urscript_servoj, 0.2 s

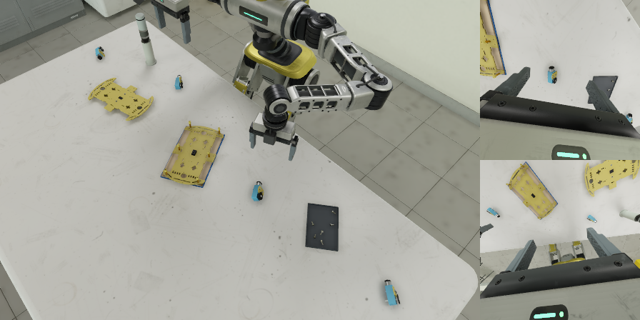R joints 123 21 -82 82 -60 113 -106, 399 -75 1154, 0 0 -100, -9 -100 0, 100. L joints 88 63 -79 104 -88 99 -125, 430 311 922, 0 0 -100, -26 97 0, 110. Torso joints 331. Base. Camera 1041 673 1822, -47 -37 -80, -61 79 -1
servoj([2.1486, 0.3745, -1.4291, 1.4250, -1.0509, 1.9689, -1.8559]) # right
rq_move(24) # right
servoj([1.5380, 1.1060, -1.3767, 1.8084, -1.5417, 1.7336, -2.1774]) # left
rq_move(0) # left
set_torso([0.331])
set_base([0.000, 0.000, 0.0000])

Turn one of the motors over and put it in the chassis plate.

servoj([2.2249, 0.5019, -1.5836, 1.5454, -0.9860, 1.8728, -1.7124]) # right
rq_move(36) # right
servoj([1.5370, 1.1060, -1.3773, 1.8092, -1.5427, 1.7322, -2.1769]) # left
set_torso([0.332])
